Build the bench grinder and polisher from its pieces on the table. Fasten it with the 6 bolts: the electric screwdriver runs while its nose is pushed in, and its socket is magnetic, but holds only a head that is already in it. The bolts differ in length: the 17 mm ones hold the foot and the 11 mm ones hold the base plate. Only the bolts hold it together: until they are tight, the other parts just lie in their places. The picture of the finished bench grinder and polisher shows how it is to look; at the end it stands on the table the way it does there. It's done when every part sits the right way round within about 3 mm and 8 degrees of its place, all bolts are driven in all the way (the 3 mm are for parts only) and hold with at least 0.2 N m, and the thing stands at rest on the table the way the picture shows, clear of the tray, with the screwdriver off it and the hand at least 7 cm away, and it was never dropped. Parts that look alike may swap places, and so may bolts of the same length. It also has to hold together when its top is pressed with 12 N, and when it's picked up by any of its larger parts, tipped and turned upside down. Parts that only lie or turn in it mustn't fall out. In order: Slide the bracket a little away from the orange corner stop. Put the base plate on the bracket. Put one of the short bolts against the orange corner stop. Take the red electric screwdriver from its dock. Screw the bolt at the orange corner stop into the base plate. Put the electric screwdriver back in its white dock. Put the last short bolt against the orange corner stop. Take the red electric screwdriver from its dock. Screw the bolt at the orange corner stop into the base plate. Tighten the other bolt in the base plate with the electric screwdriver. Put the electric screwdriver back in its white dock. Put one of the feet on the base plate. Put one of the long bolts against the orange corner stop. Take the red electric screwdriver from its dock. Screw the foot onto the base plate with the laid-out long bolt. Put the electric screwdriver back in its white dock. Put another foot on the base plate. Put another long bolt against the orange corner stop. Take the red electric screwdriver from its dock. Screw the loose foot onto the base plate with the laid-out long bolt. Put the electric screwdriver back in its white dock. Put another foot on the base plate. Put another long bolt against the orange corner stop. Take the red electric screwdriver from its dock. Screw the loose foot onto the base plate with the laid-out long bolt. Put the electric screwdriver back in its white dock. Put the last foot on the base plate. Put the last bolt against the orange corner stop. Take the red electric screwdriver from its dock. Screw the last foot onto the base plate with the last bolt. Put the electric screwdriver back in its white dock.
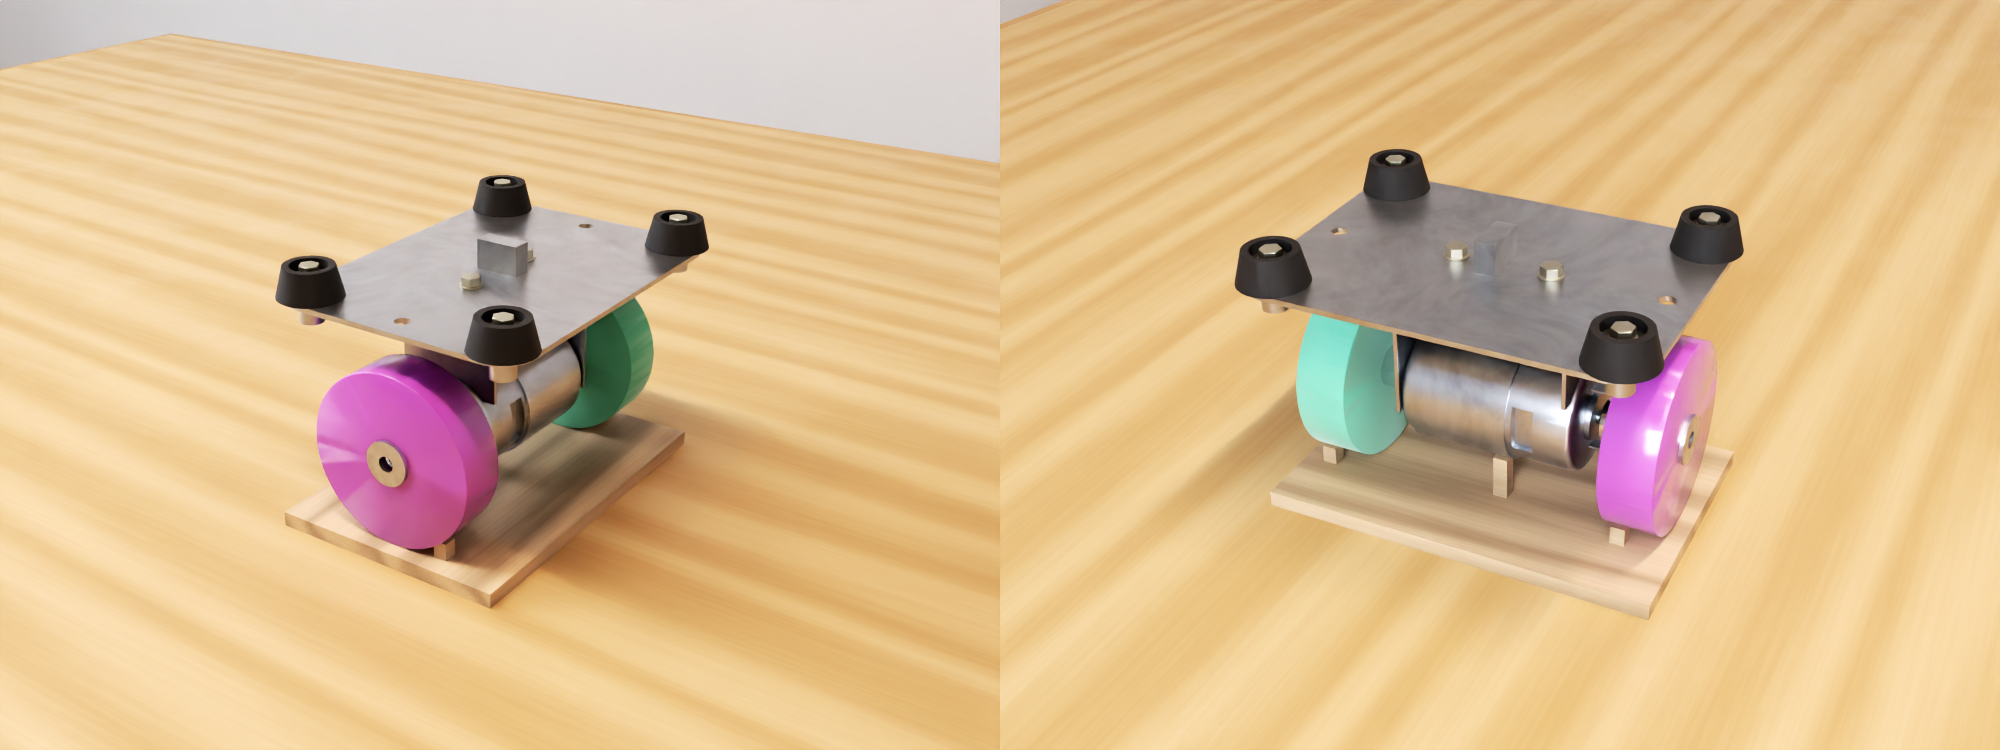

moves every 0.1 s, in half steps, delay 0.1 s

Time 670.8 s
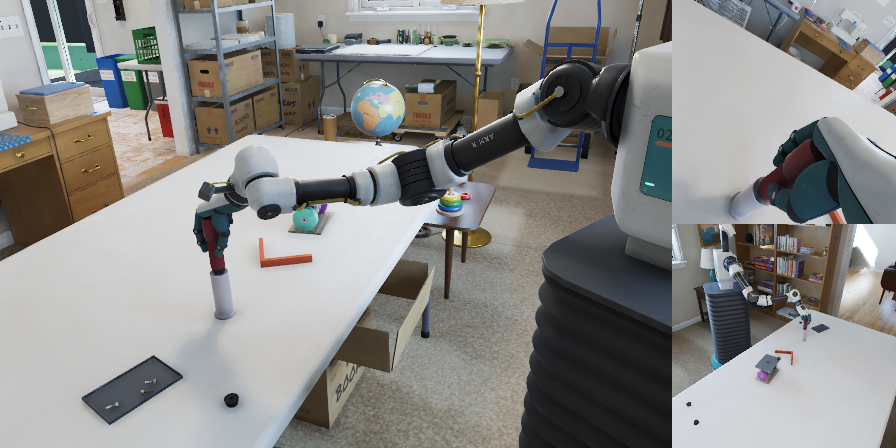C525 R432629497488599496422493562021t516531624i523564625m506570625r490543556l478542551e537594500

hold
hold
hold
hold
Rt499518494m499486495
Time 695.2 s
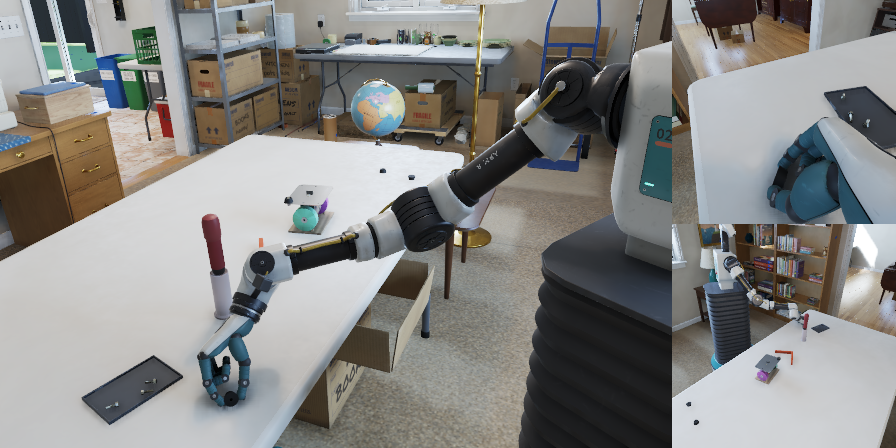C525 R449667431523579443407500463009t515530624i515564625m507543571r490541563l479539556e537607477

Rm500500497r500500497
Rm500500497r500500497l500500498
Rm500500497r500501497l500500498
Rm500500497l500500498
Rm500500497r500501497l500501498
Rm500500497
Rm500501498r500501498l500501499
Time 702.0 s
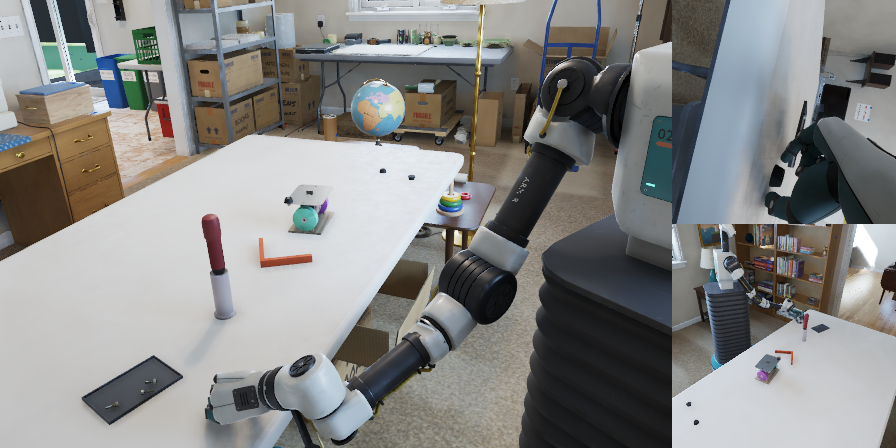C525 R450668429469557576407500462021t515523624i515574625m506543574r490540565l479539559e554619438

Rt503524493i503478494r500500497l501500497
Rt501513497i501486497m500500497r500500497
Rt500505500i500495500m500500497r500500497l501501497
R502490500498500500500t499496501i499504501m500500497r500500497l500500498
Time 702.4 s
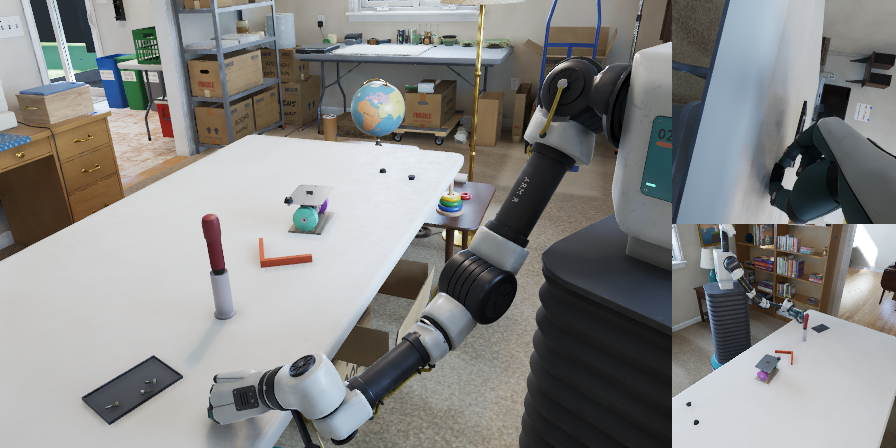C525 R450668429469557576407500462006t515533623i516565624m506543570r490540562l479539556e554619438

R502480502494502499500t500494501i500507501m500500497l500501498
R499468504485502495500m500501500r500501500l500500501
R501462504475502491500t500492501i500503501m500500506r500500503l500499503
R501460506466500487500l500499502
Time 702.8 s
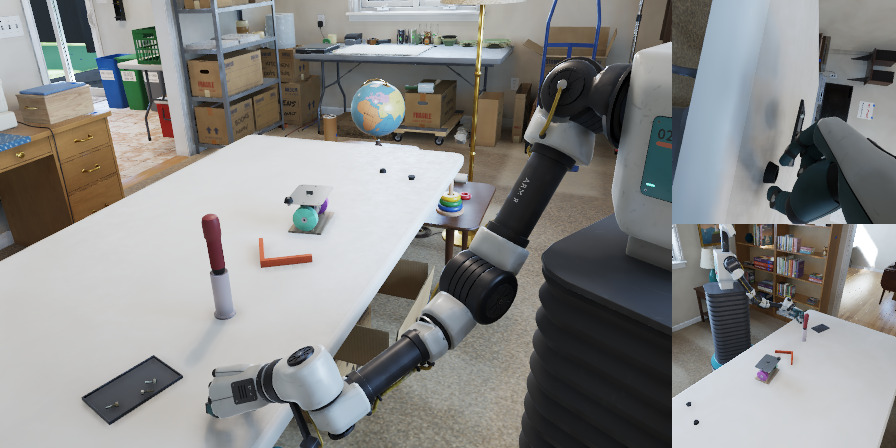C525 R449664429471564572407500463016t515527624i515572625m507544568r490541560l479540555e555620441

R502506498507500504500m500500505l500500502
Rt500499500r500500502l500500502
hold
Rr500500502l500500502
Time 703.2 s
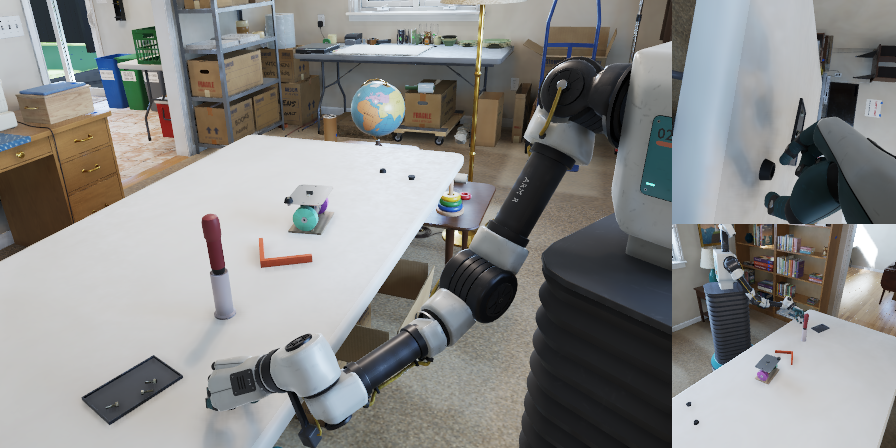C525 R449664429471563572407500463020t515522624i515572626m507544574r490540564l479539558e554620440

Rr500500502
hold
R502492500493500496500
R501476504472500488500
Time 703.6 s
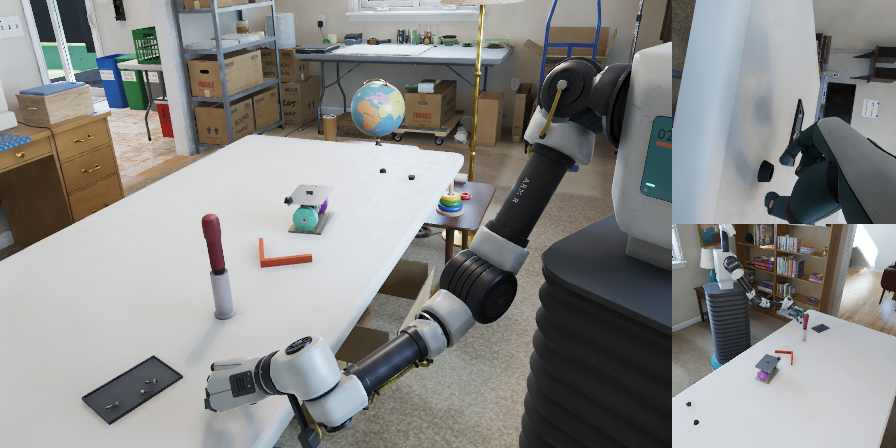C525 R449664429472564571407500463020t515522624i515572626m507544574r490540566l479539559e555620440

R502462511453498480500
R502464511447498479500
R501474506449498479500
R499480504451500480500
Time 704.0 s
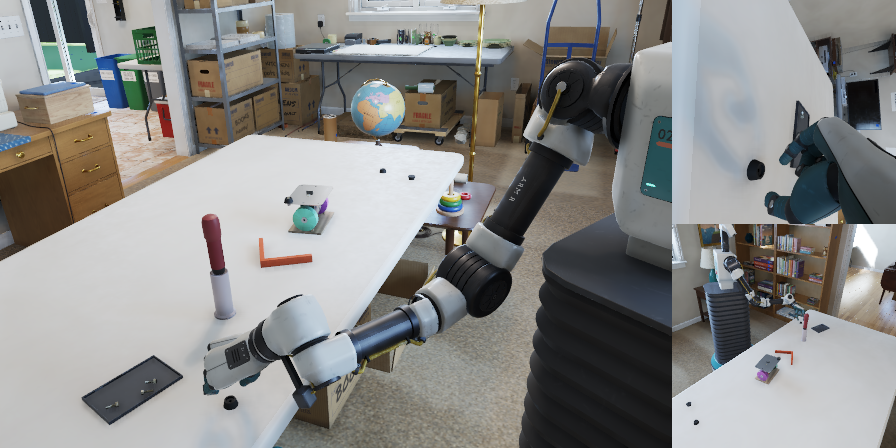C525 R450659430481586547407500463020t515522624i515572626m507544574r490540566l479539559e553621450

R499480504453500480500
R501480504455500481500
R501480504457500483500
R501484504464500487500
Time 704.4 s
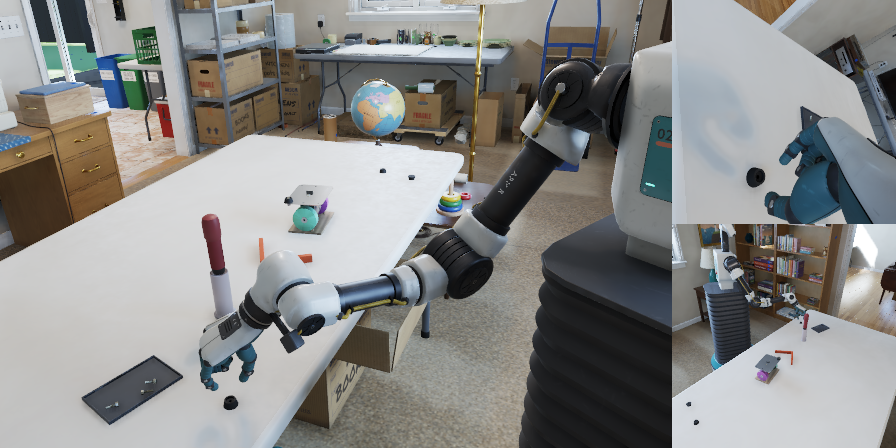C525 R449656430493599516407500462020t515522624i515572626m507544574r490540566l479539559e548618463

R502486502475500491500
R502492500487500493500
hold
hold
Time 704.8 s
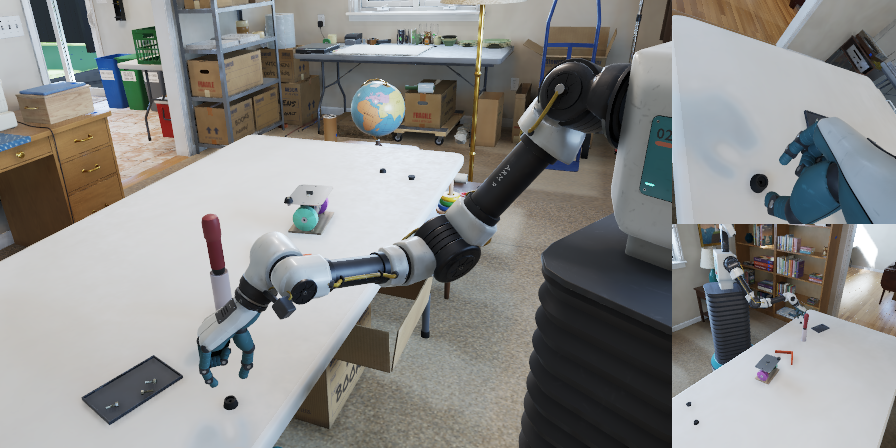C525 R449655430500600500407500462020t515522624i515572626m507544574r490540566l479539559e546616468

hold
hold
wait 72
Rt500495501i500505501m499500505
Rt500485502i500517502m499503522
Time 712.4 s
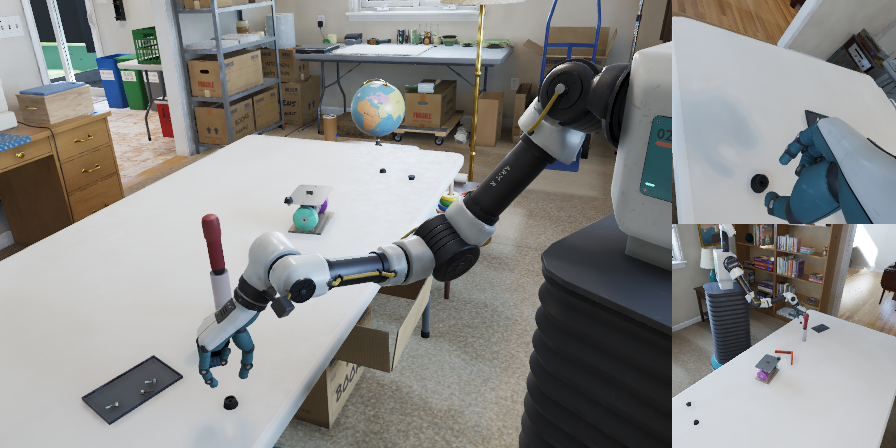C525 R449655430500600500407500462022t515521625i515573626m506543576r490540566l479539559e546616468

Rt500475501i504523501m498525543
Rt501474498i507524497m499555542
Rt500481496i506517496m500551524
Rt500490497i505509497m502531505
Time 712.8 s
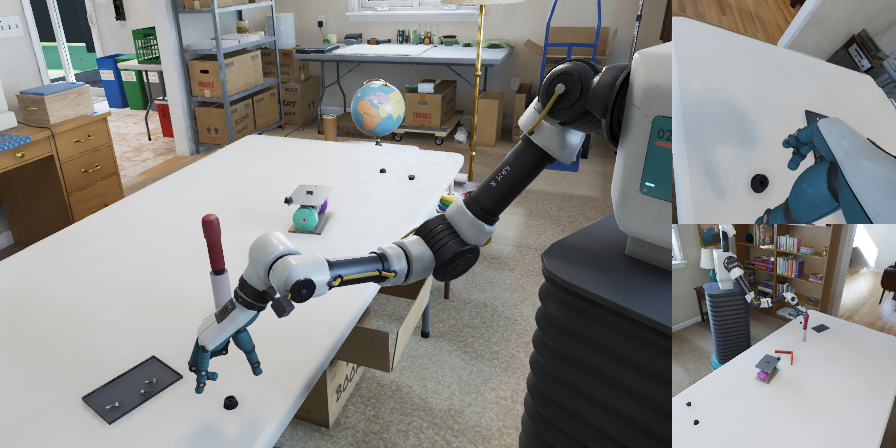C525 R449655430500600500407500462088t515492624i521600626m505591625r490540566l479539559e546616468

Rm502515500
hold
Rt500499500
Rt500510502i500497500m500493500
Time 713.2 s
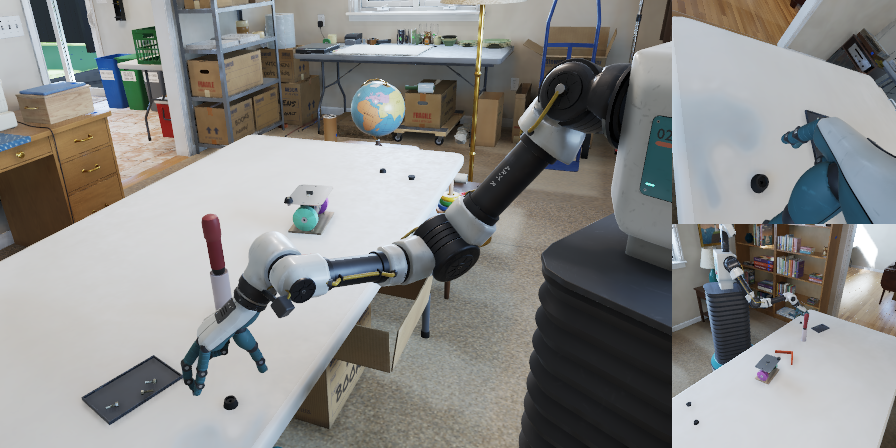C525 R449655430500600500407500462096t515488623i524601626m506606625r490540566l479539559e546616468

Rt500518502i500491500m500488500
Rm500488500
Rt500511500i500495498m500488500
Rt500511500i500493499m500488500
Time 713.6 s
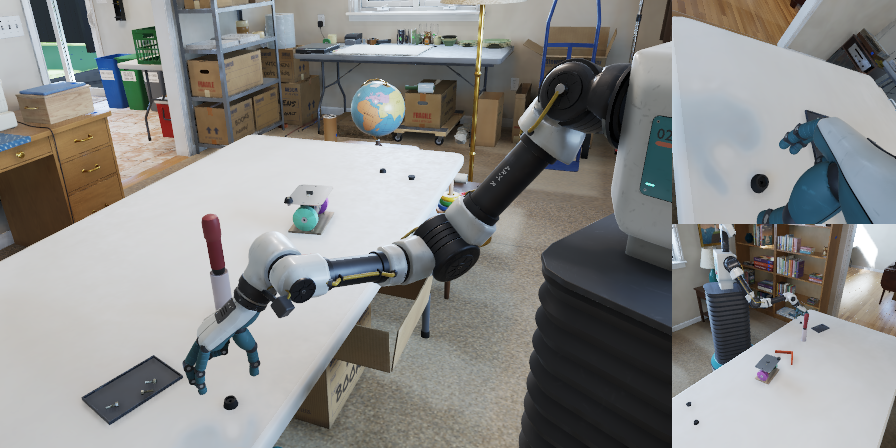C525 R449655430500600500407500462070t515506625i524592626m506591625r490540566l479539559e546616468

Rt500512500i500490500m500488500
Rt500511500i500488500m500488500
Rt500509500i500489500m500488500
Rt500503500i500488500m500495500
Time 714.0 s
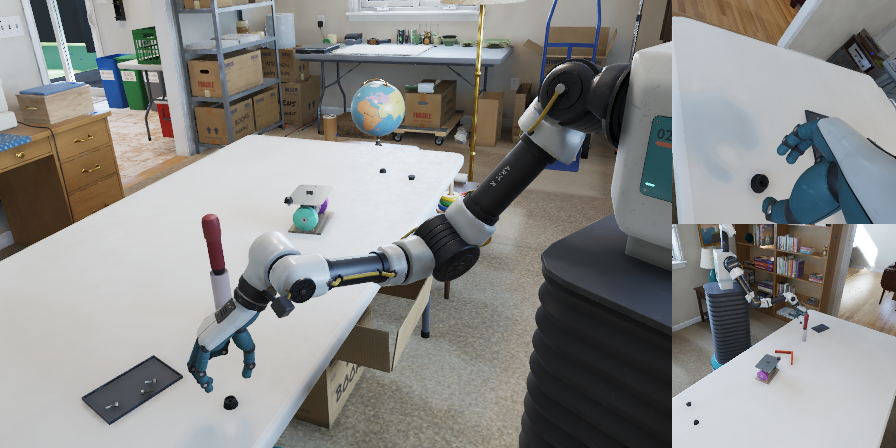C525 R449655430500600500407500462042t515519625i524578626m506575626r490540566l479539559e546616468

Rt500502500i500495500m500495500
Ri500499500m500499500
Rt501508498i500497499m500495499r500500499l500500499
Rt501517496i499492498m500491497r500500497l500500497
Rt501519495i499490498m500490497l501500497
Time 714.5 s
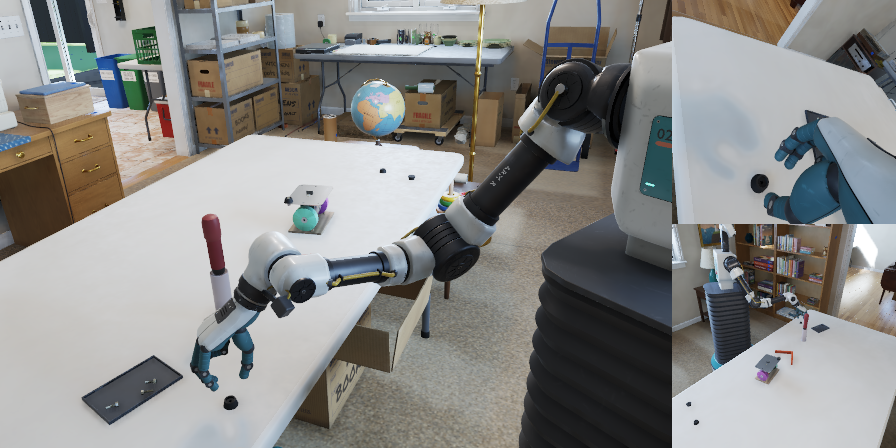C525 R449655430500600500407500462029t515526624i523570625m506569625r490540565l479539559e546616468

Rt499495501i500501501m500503501r500500501l500500501
Rt499488503l500500502
Ri501505501
Rl500500501
